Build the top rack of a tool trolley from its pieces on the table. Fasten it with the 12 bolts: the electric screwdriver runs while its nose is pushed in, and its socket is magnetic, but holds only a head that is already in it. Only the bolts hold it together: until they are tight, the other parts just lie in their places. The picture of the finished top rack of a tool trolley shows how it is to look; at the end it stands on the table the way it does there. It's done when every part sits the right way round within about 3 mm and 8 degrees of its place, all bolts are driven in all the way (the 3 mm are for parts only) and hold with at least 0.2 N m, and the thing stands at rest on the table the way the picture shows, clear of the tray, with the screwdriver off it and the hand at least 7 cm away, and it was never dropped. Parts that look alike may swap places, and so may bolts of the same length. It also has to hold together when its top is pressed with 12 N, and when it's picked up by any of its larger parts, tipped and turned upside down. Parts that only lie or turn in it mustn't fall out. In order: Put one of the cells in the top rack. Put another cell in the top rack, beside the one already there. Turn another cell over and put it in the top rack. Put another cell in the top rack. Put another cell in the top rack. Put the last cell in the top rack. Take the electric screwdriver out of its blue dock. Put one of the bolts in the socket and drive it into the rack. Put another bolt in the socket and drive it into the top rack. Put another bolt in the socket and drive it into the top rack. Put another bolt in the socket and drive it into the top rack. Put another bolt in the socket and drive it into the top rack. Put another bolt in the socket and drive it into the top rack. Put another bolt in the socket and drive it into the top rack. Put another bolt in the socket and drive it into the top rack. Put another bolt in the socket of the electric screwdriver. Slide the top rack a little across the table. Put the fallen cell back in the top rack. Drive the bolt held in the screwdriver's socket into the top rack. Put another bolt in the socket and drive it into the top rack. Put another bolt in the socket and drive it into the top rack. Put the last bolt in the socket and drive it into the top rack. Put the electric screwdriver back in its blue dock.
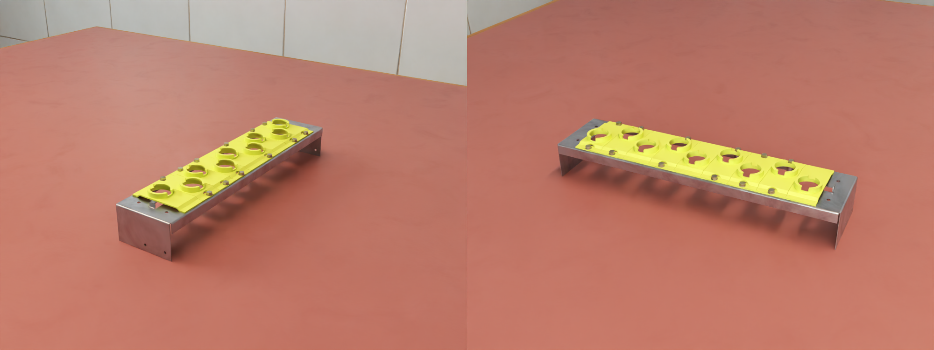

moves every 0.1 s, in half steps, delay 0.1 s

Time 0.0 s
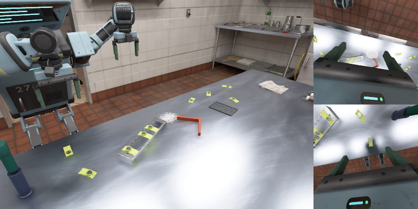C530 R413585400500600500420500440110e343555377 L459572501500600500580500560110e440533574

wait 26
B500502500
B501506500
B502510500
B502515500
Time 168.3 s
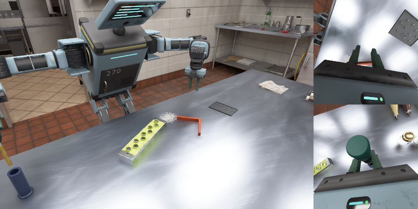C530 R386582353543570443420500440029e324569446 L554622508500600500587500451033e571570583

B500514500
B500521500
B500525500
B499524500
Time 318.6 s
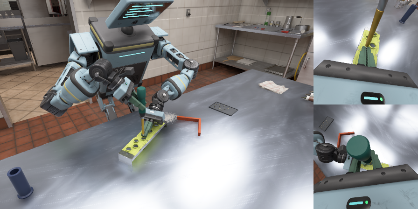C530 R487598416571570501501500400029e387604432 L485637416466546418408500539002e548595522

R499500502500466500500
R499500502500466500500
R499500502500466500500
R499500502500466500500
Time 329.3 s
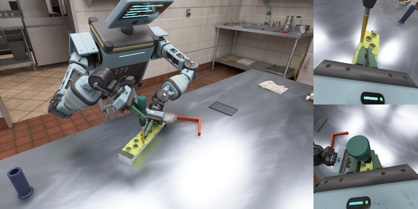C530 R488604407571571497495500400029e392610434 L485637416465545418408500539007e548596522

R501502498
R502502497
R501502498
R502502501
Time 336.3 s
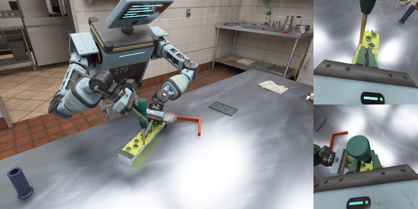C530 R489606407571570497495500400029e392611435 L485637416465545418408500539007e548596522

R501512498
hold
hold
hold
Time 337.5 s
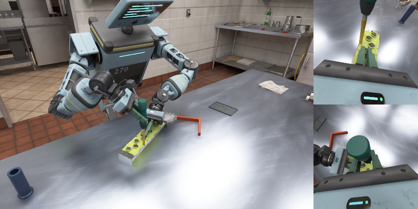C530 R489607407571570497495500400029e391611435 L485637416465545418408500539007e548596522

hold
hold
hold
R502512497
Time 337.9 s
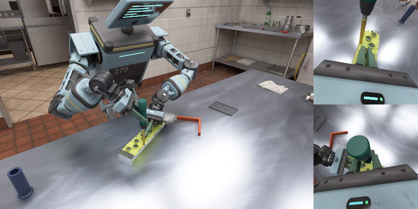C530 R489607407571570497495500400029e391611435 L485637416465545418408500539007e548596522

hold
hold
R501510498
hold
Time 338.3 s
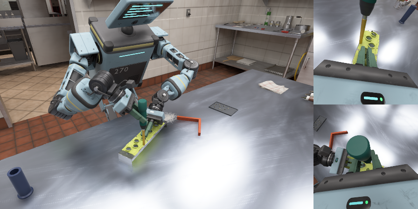C530 R489607407571570497495501400029e391611435 L485637416465545418408500539007e548596522

hold
hold
hold
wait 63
R501508498
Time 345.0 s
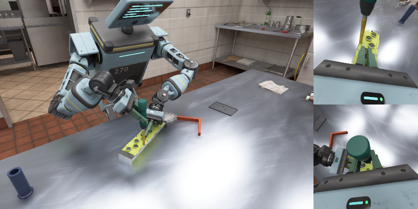C530 R489607407571570497495500400029e391611435 L485637416465545418408500539007e548596522

R501506498
R501502498
R501496498
R501490498
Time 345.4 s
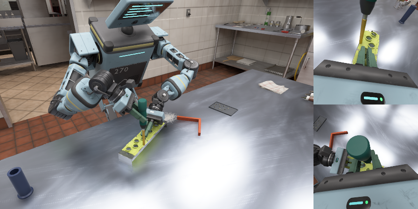C530 R489606407571570497495500400029e391611435 L485637416465545418408500539007e548596522

R499478497
R498464499
R499460502 L501506503
R503462499 L501500506
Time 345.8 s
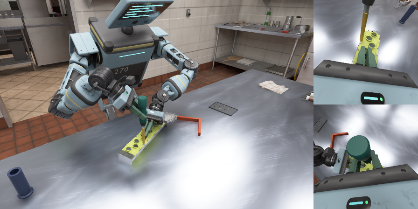C530 R488602406571571497495500400029e393609434 L485637416465545418408500539007e548596522

R501466498 L503492509
R500476500 L506482516
R499486502 L509470526
R499494502 L516464537
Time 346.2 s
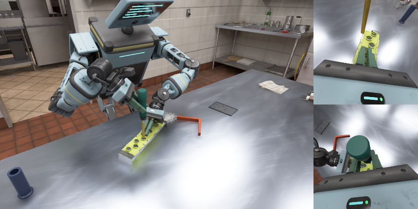C530 R489595406571571497495500400029e395605432 L485635418466546418408500539007e550594523

L527464547504500501500
R500498500 L539472553511498502500
L554482555517496504500e549452542
L573496556524494507500
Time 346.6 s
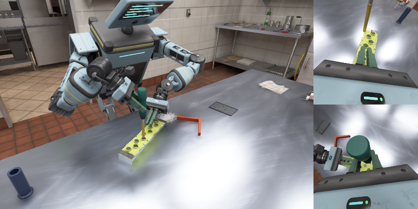C530 R489595406571571497495500400029e395605432 L491628427466549420407498538007e559587530

L585506557532492507500
L589512557534490506500
L591514558534490506500e529432546
L591512558534488506500
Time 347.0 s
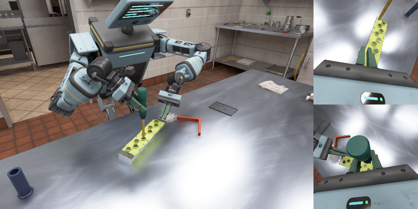C530 R489595406571571497495500400029e395605432 L509629440468563429406487530007e569572540

L591512558535488504500
L591514558535488504500
L591514558534486503500
L591514558535484502500e515490539
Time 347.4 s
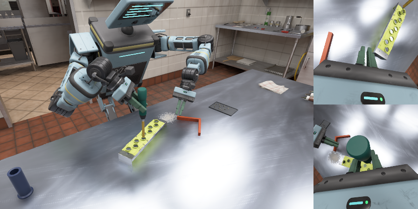C530 R489595406571571497495500400029e395605432 L529631453471578445404477517007e574564550

Re496498499 L588512559533484501500
L591512558533486501500
L593510559534484499500
L591514561533484498500
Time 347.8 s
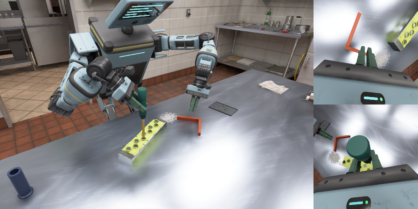C530 R489594406571570496495500400029e395604432 L549634466476590463404474499007e577563558

L591508558531484497500e503490514
L588510556531484497500
L584508554531484494500
L585514559532482492500e498496499
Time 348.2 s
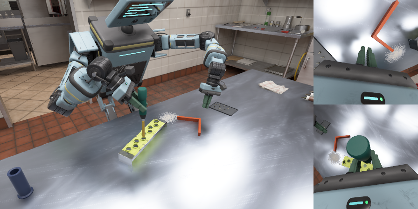C530 R489594406571570496495500400029e394604432 L569636478481597483404477481007e578562562

Re502506497 L590508560532482492500
L590508560530482491500e498498489
L584514558530482491500e499512487
Re499498494 L577510544523486491500
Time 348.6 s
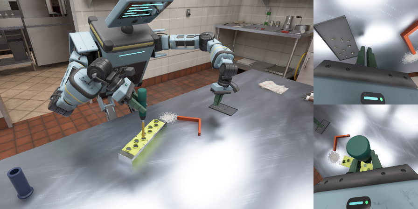C530 R489596406570571497495501400029e395605432 L588639492486599504407489464007e578562562

L558528539521490494500
L538528523513494494500
L516536516508496496500
L507526504
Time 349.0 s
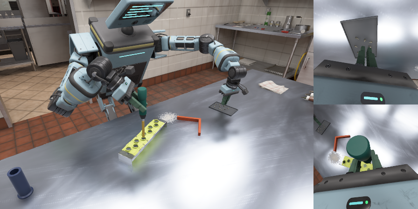C530 R489595406571571497495500400029e395604431 L601643500490598518410499456007e577566558

L502516501
L498508499
hold
L500500500
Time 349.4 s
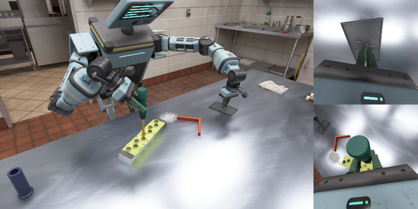C530 R489595406571571497495500400029e395604431 L602647501491598518411500455007e577568557

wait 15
L499502502500498500500
L498506503500494500500
L498510503500492500500
L499512502500494500500
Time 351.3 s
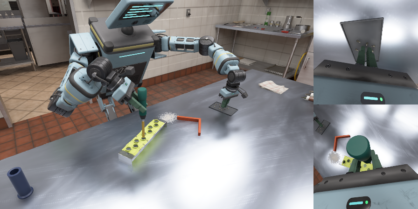C530 R489595406571571497495500400029e395604431 L601648501491598518412500453007e577568557

L500512500500496500500
L501510498
L501506498
hold
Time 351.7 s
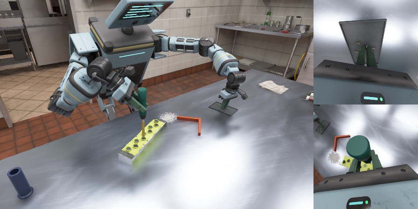C530 R489595406571571497495500400029e395604431 L601651501490598518413500450007e577570557

hold
hold
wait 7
L500502500500500500503
L500502500500500500503
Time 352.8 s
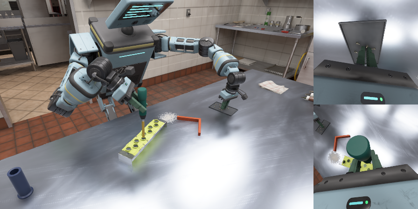C530 R489595406571571497495500400029e395604431 L602651501490598518413500450007e577570557

L498502499500500500490
hold
hold
hold
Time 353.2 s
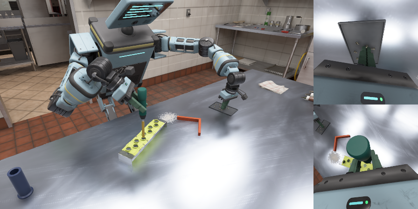C530 R489595406571571497495500400029e395604431 L601651501490598518413500450002e577570557

hold
hold
hold
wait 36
R499498502500504500500 L501496503
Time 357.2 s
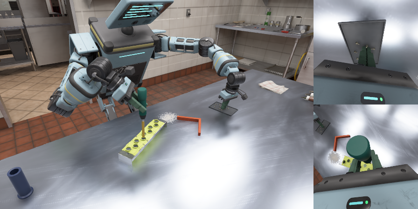C530 R489595406571571497495500400029e395604431 L601651501490598518413500450002e577570557

R499500504500510500500 L501488503
R499500509501520503500 L495476497499502502500
R497500512502532504500 L489462491496502502500
R494498516501546503500 L473458482491504503500
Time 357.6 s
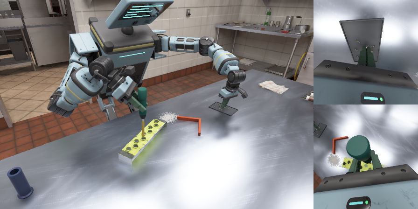C530 R489595407569572489483500401029e394605432 L601647500490598517413499451001e577569558

R493500522499558502500 L454464472485510504500
R492500523498558499500 L436472459478514507500e504482519
R494498520498550496500 L420484447473518508500
R496498514498536496500 L410488440468520508500
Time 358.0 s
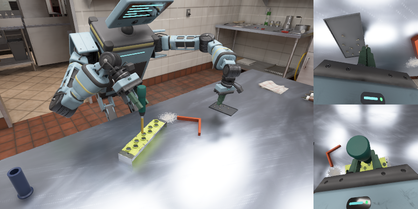C530 R487595412559571462445500416029e396606432 L589639493487599505409490459001e578565562

R496502509499522497500 L408492443468518508500e503500509
R498498506499510497500 L409488442468518508500
R499498502500504500500 L407490441467520507500
L407490438466520504500e498504492
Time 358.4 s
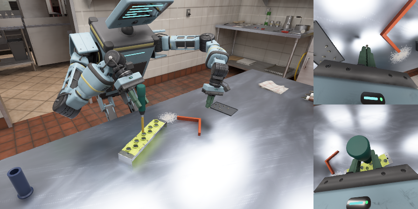C530 R486595414554570453433501425029e399607433 L569637480481597484405478477001e579564563

L407490441467518502500
L407488441467518502500
L409488442466518501500e494508479
L409488442464516500500
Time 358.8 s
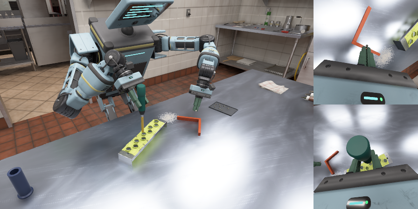C530 R486595413553570453433500426029e400607432 L548635467476590464404473497001e578566560

L409488442465516498500
L411490443468516498500e485506461
Re499500502 L416488446468514498500
L416486449466514497500
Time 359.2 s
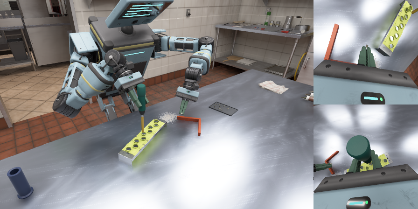C530 R487595413553570453433500426029e399606433 L529632454471578445404476516001e575568553

L412490448466514494500
L411482443464512493500
L410486444466512494500
L413488442466510494500
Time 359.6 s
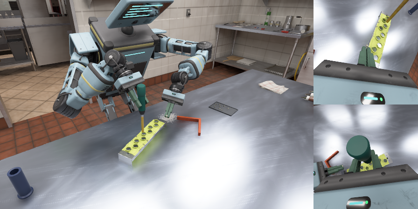C530 R486595413553570453433500426029e399607433 L509629442467563430406486531001e571573543

L421492442467508492500
L433504446473506494500
L448518448482504495500
L463528451489502498500
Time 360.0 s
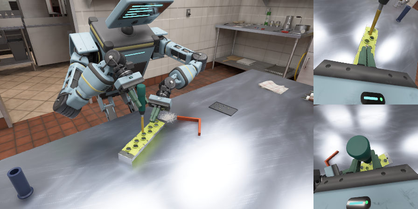C530 R486595413553570453433500426029e399607433 L492628430465548420408498539001e562587533

L475532455
L483530460498498499500
L487522465
L488514471
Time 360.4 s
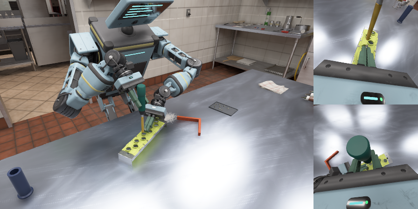C530 R486595413553570453433500426029e399607433 L486635420465546418408500539001e553594526

L491512477
L494512487
L499510494
L499510497
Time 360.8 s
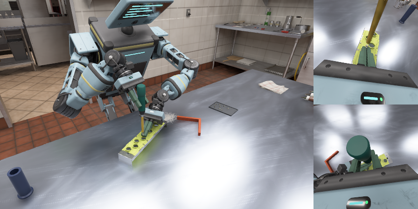C530 R486595413553570453433500426029e399607433 L484637416465546418408500539001e548595522

hold
hold
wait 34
R500502500
R500504500
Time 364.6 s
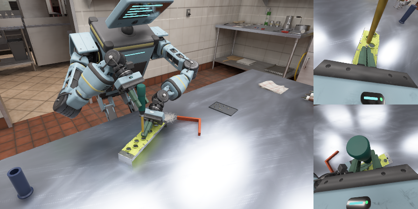C530 R486595414553570453433500425029e399607433 L484637416465545418408500539001e548596522

R501508498
R501510498 L500508500
R498510499
R498506499
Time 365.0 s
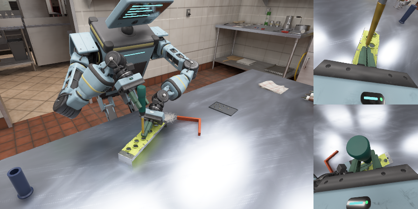C530 R487597414553570453433500425029e399608433 L484637416465545418408500539001e548596522

R500504500
hold
hold
hold
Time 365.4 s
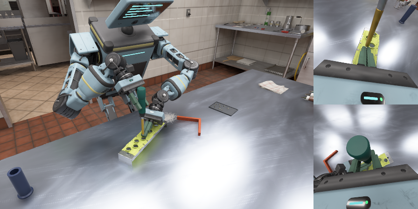C530 R487598414553570453433500426029e398609434 L484637416465545418408500539001e548596522

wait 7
R501500498
R501502498
hold
hold
R502502497
R501502498
R502500501
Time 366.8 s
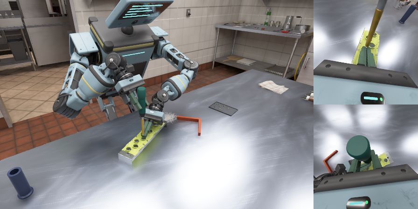C530 R487598413553571453433500425029e398608434 L484637416465545418408500539001e548596522

hold
R499500502
R498500499
hold
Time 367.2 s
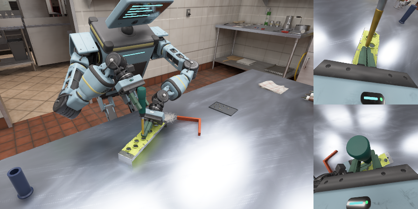C530 R487598414553570452433500426029e398609434 L484637416465545418408500539001e548596522

R499502497
hold
R501502498500486500500
R503500499500472500500
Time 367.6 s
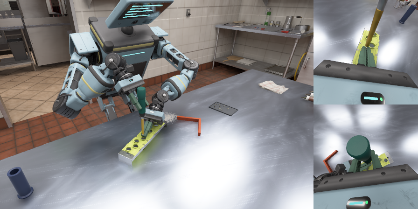C530 R486598414553570453433500425029e398609434 L484637416465545418408500539001e548596522

R503500502500466500500
R502500504498464499500
R503502502500464500500
R503502502500466500500
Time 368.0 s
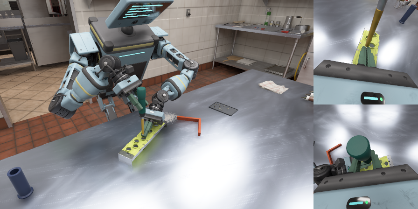C530 R487598414563570467453500412029e393609434 L484637416465545418408500539001e548596522

R501500503500466500500
R501500503500464500500
R501500503500464500500
R501500503500466500500
